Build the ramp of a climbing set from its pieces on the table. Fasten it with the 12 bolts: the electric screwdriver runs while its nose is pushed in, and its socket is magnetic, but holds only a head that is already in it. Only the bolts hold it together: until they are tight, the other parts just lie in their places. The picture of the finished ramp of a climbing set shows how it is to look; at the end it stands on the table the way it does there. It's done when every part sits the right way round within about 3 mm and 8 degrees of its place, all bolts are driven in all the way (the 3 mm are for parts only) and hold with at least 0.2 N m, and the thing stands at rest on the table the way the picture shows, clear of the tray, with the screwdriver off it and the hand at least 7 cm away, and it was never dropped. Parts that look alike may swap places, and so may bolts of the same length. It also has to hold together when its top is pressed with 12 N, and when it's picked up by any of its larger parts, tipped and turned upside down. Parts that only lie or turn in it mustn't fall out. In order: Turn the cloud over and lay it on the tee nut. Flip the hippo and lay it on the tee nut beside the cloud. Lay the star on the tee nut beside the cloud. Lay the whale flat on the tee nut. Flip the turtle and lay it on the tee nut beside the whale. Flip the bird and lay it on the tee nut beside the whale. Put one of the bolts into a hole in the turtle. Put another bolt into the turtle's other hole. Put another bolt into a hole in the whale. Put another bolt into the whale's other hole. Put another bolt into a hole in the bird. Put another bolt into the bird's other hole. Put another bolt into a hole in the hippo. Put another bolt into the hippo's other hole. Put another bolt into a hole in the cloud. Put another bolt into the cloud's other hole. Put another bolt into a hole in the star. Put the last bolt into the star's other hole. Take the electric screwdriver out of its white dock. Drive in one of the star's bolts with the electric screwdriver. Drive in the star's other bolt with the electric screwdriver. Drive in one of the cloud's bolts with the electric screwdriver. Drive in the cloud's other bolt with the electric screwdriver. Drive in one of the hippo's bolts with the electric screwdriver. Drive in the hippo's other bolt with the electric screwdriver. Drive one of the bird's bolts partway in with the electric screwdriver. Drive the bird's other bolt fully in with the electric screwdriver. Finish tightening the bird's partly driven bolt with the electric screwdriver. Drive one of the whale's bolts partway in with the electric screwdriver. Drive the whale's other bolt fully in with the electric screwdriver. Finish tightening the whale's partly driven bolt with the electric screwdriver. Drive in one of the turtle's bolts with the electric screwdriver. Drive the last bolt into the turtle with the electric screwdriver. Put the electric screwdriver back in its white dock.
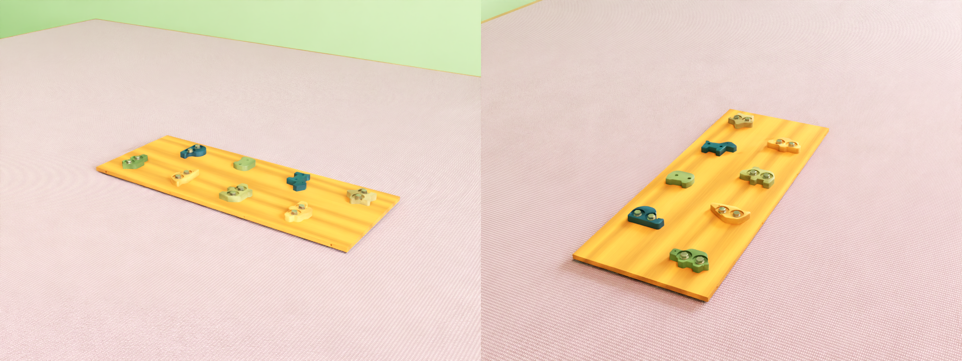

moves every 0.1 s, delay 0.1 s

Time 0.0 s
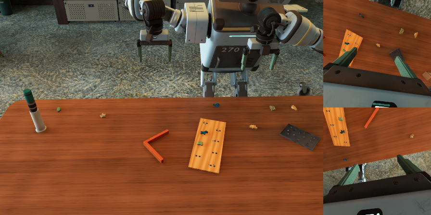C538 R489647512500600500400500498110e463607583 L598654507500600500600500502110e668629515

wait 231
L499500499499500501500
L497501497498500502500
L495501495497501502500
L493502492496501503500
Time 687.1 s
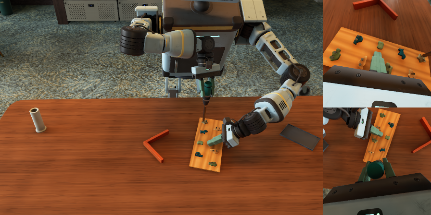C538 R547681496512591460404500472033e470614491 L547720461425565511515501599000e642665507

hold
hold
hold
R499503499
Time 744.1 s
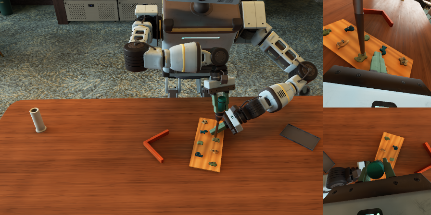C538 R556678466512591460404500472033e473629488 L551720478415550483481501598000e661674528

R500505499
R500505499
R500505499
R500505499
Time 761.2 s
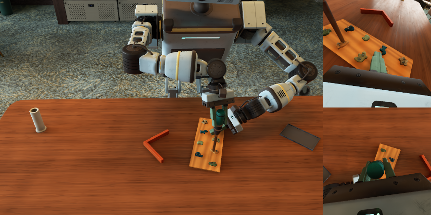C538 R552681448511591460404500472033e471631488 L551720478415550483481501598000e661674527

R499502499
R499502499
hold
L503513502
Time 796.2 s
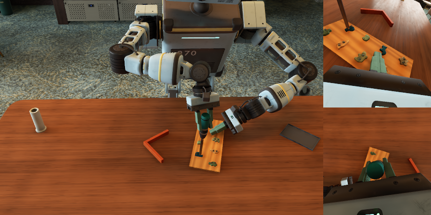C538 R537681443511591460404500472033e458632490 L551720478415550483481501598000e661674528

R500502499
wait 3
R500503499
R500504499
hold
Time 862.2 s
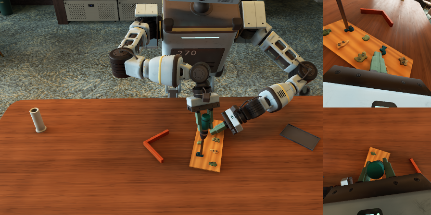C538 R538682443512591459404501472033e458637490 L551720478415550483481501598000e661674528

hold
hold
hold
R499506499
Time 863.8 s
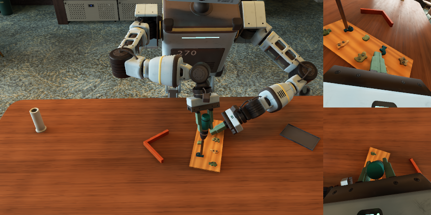C538 R538682443512591459404501472033e458637490 L551720478415550483481501598000e661674528

R499501499
hold
R500502499
hold
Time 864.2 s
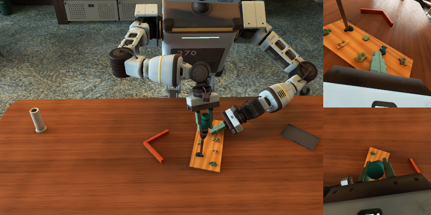C538 R538681443512591460404500472033e458636490 L551720478415550483481501598000e661674528

hold
hold
hold
hold
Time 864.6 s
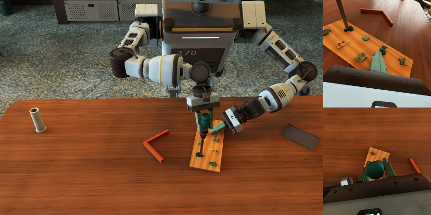C538 R538681443512591460404500472033e458636490 L551720478415550483481501598000e661674528

hold
hold
hold
hold
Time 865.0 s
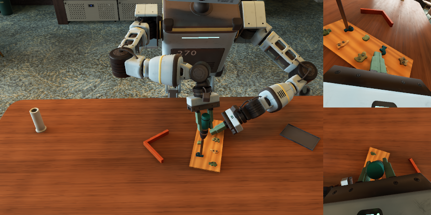C538 R538681443512591460404500472033e458636490 L551720478415550483481501598000e661674528

hold
hold
hold
hold
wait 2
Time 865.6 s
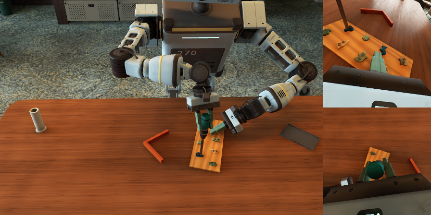C538 R538681443512591460404500472033e458636490 L551720478415550483481501598000e661674528

hold
hold
hold
hold
hold
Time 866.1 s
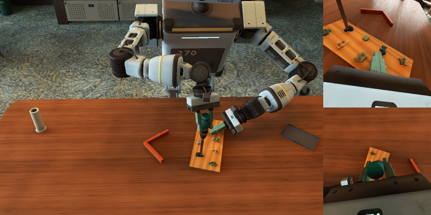C538 R538681443512591460404500472033e458636490 L551720478415550483481501598000e661674528

hold
hold
hold
hold
hold
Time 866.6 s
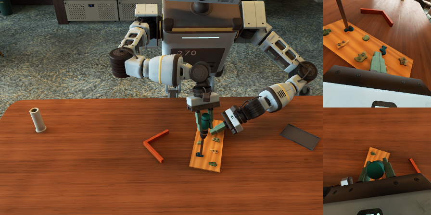C538 R538681443512591460404500472033e458636490 L551720478415550483481501598000e661674528

hold
hold
hold
hold
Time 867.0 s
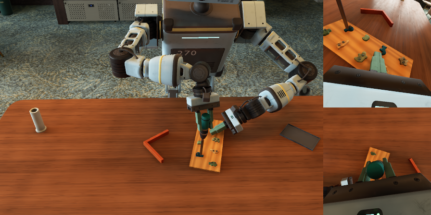C538 R538681443512591460404500472033e458636490 L551720478415550483481501598000e661674528

hold
hold
hold
hold
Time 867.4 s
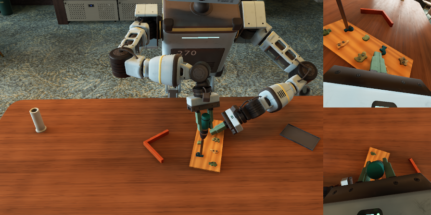C538 R538681443512591460404500472033e458636490 L551720478415550483481501598000e661674528

hold
hold
hold
hold
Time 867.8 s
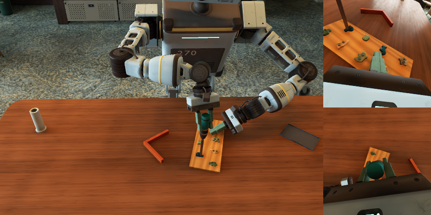C538 R538681443512591460404500472033e458636490 L551720478415550483481501598000e661674528

hold
hold
hold
hold
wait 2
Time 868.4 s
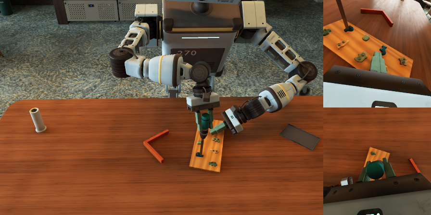C538 R538681443512591460404500472033e458636490 L551720478415550483481501598000e661674528

hold
hold
hold
hold
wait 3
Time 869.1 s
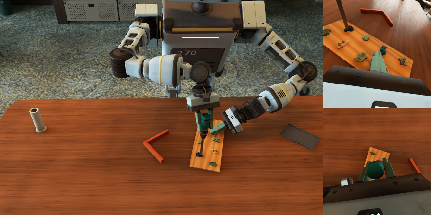C538 R538681443512591460404500472033e458636490 L551720478415550483481501598000e661674528

hold
hold
hold
hold
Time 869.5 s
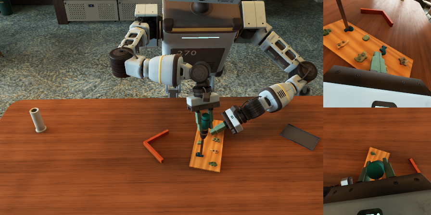C538 R538681443512591460404500472033e458636490 L551720478415550483481501598000e661674528

hold
hold
hold
hold
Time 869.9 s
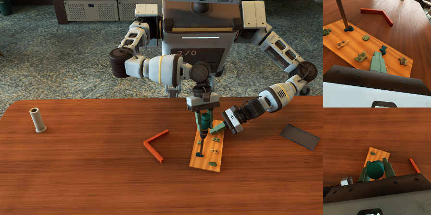C538 R538681443512591460404500472033e458636490 L551720478415550483481501598000e661674528

hold
hold
hold
hold
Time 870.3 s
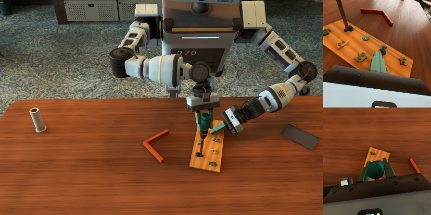C538 R538681443512591460404500472033e458636490 L551720478415550483481501598000e661674528

hold
hold
hold
hold
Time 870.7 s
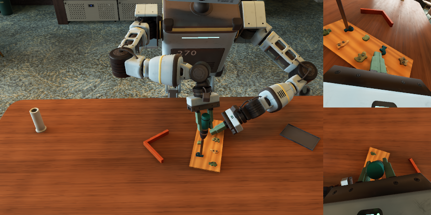C538 R538681443512591460404500472033e458636490 L551720478415550483481501598000e661674528

hold
hold
hold
hold
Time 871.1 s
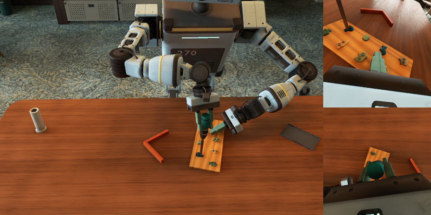C538 R538681443512591460404500472033e458636490 L551720478415550483481501598000e661674528

hold
hold
hold
hold
hold
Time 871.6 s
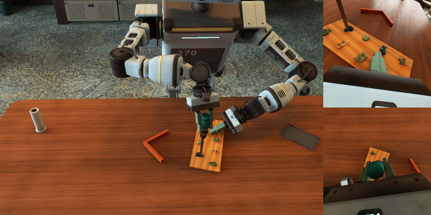C538 R538681443512591460404500472033e458636490 L551720478415550483481501598000e661674528

hold
hold
hold
hold
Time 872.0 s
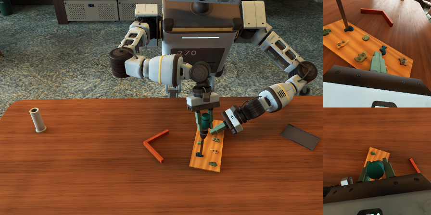C538 R538681443512591460404500472033e458636490 L551720478415550483481501598000e661674528

hold
hold
hold
hold
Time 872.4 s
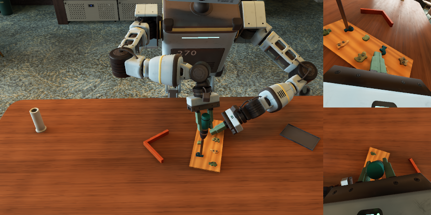C538 R538681443512591460404500472033e458636490 L551720478415550483481501598000e661674528

R500501499
R500499499
R500498499
hold
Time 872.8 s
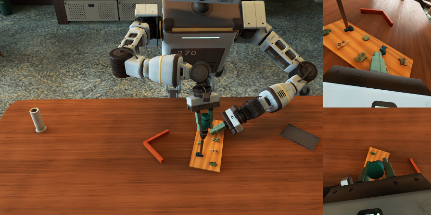C538 R537681443512591460404500472033e459636490 L551720478415550483481501598000e661674528

R501497499
hold
hold
hold
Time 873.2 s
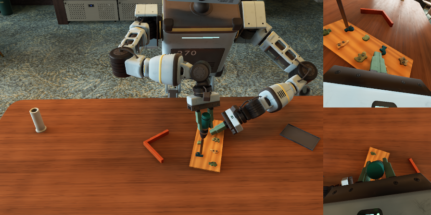C538 R538681443512591460404500472033e459636490 L551720478415550483481501598000e661674528

hold
R499500500
hold
R500501499
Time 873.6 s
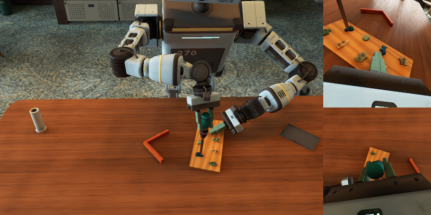C538 R538681443512591460404500472033e459636490 L551720478415550483481501598000e661674528

hold
hold
hold
hold
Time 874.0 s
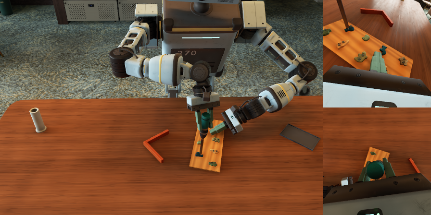C538 R538681443512591460404500472033e459636490 L551720478415550483481501598000e661674528

hold
hold
hold
hold
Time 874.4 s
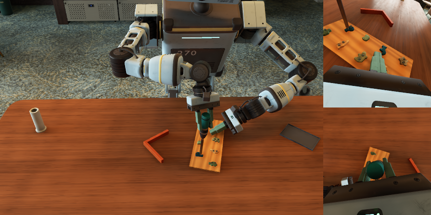C538 R538681443512591460404500472033e459636490 L551720478415550483481501598000e661674528

hold
hold
hold
hold
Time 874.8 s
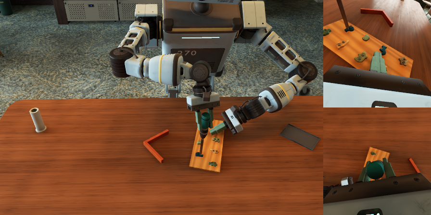C538 R538681443512591460404500472033e459636490 L551720478415550483481501598000e661674528

hold
hold
hold
hold
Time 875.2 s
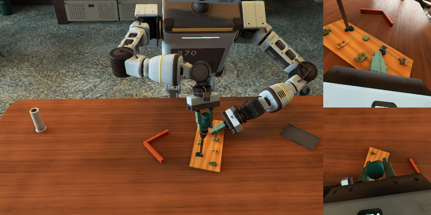C538 R538681443512591460404500472033e459636490 L551720478415550483481501598000e661674528

hold
hold
hold
hold
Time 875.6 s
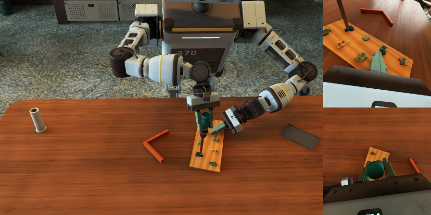C538 R538681443512591460404500472033e459636490 L551720478415550483481501598000e661674528

hold
hold
hold
hold
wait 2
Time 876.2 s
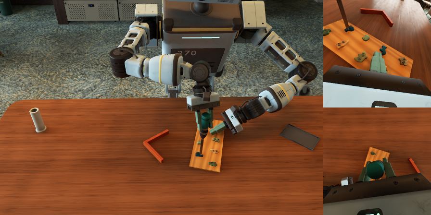C538 R538681443512591460404500472033e459636490 L551720478415550483481501598000e661674528

hold
hold
hold
hold
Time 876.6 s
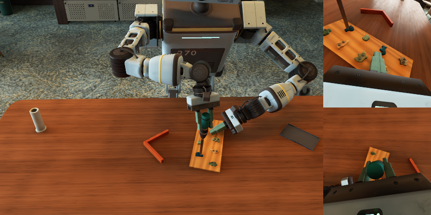C538 R538681443512591460404500472033e459636490 L551720478415550483481501598000e661674528

hold
hold
hold
hold
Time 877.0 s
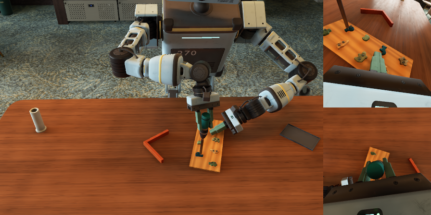C538 R538681443512591460404500472033e459636490 L551720478415550483481501598000e661674528

hold
hold
hold
hold
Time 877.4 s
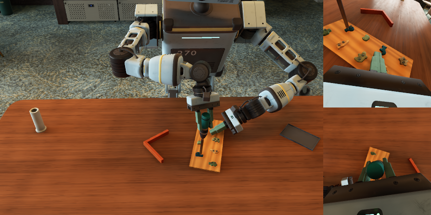C538 R538681443512591460404500472033e459636490 L551720478415550483481501598000e661674528

hold
hold
hold
hold
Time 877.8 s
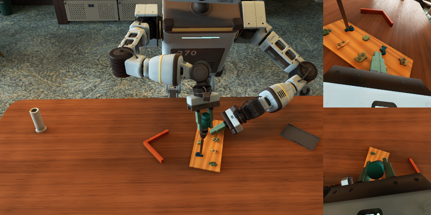C538 R538681443512591460404500472033e459636490 L551720478415550483481501598000e661674528

hold
hold
hold
hold
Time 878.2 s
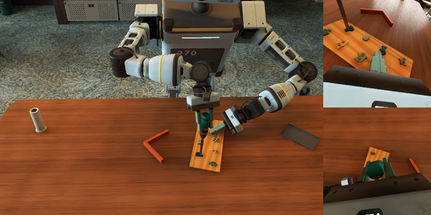C538 R538681443512591460404500472033e459636490 L551720478415550483481501598000e661674528

hold
hold
hold
hold
hold
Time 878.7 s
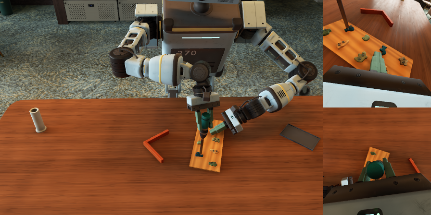C538 R538681443512591460404500472033e459636490 L551720478415550483481501598000e661674528

hold
hold
hold
hold
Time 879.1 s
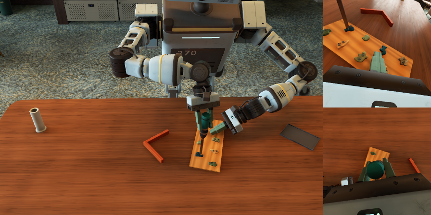C538 R538681443512591460404500472033e459636490 L551720478415550483481501598000e661674528

hold
hold
hold
hold
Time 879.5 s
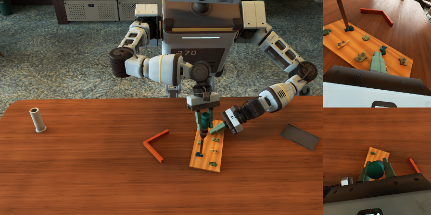C538 R538681443512591460404500472033e459636490 L551720478415550483481501598000e661674528

hold
hold
hold
hold
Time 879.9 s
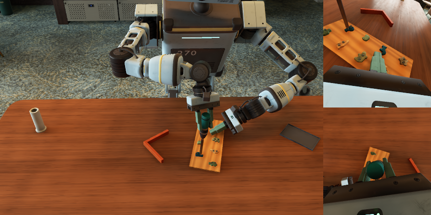C538 R538681443512591460404500472033e459636490 L551720478415550483481501598000e661674528

hold
hold
hold
hold
